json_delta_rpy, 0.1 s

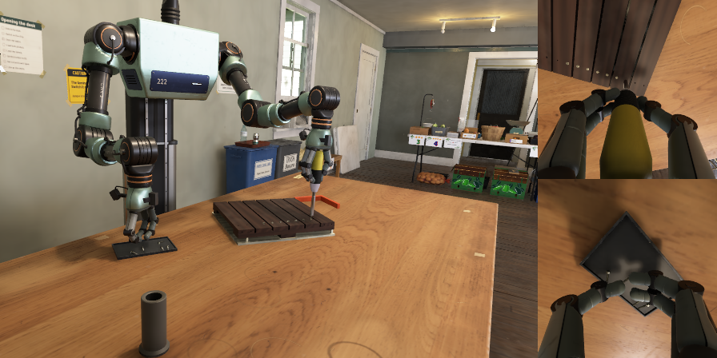R 452 -311 787, 0 0 -100, -57 82 -1, 5, tips 0 -11 129, 12 10 130, -12 10 130. L 623 167 938, -2 -2 -100, 14 99 -2, 23, tips 0 20 145, 12 -18 146, -12 -22 146. Base. Camera 1333 -724 1168, -70 68 -21, 69 72 5

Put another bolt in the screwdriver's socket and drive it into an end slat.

{"right": {"position": {"x": 1.0, "y": -0.8, "z": 2.5}, "rotation": {"roll": 0.0, "pitch": 0.0, "yaw": -10.9}}, "left": {"position": {"x": 0.1, "y": -0.9, "z": 0.1}, "rotation": {"roll": 0.4, "pitch": 0.0, "yaw": 0.0}, "grip": 0.07}}
